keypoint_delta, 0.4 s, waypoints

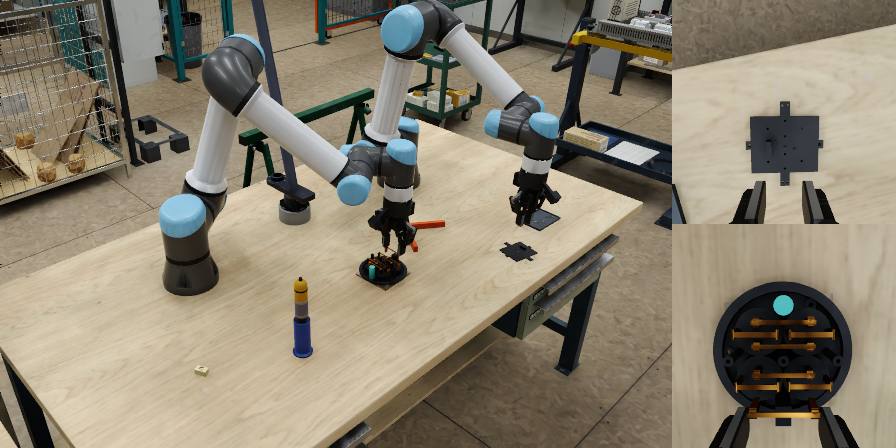R 158 982 1508, -3 100 0, -67 -2 74, 49. L 534 951 1602, -4 100 -3, -85 -5 -52, 26. Camera 1067, 0 52 85, 100 0 0

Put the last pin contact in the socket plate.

R500500500497499504504500496 L507536498512502504507498511
